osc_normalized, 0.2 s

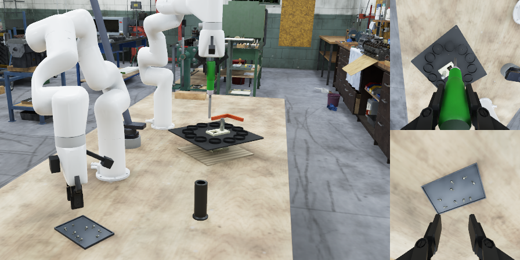R 128 -728 116, 0 0 -100, 64 -77 0, 44. L 379 -69 381, 0 0 -100, -98 -17 0, 34. Camera 630 -1581 596, -19 94 -29, 98 21 2

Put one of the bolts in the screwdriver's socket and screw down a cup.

[0.029, 0.011, -0.101, -0.021, 0.005, 0.376, 0.29, 0.000, 0.000, 0.000, 0.000, 0.000, 0.000, 1.00]
